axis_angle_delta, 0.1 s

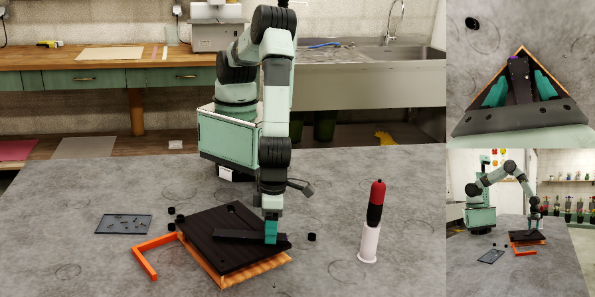R 353 355 77, -1 -1 -100, 83 56 -1, 58. Camera 1141 840 712, -71 -58 -40, -63 78 0

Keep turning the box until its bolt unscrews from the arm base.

position: 0.1 0.0 -0.7; rotation: 0.00 0.00 -1.00 1.0; gripper: 5.2
